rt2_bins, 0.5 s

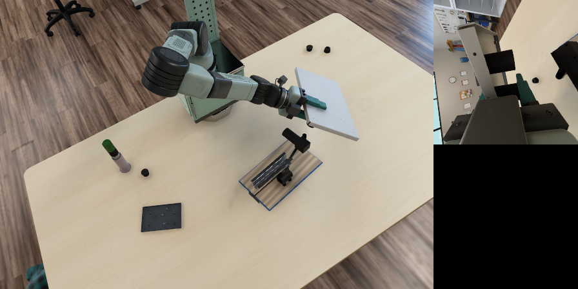R 427 203 232, 54 70 -46, -9 -49 -86, 45. Camera 894 -322 1084, -53 18 -83, 49 86 -13

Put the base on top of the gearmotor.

0 135 57 109 166 122 75 160
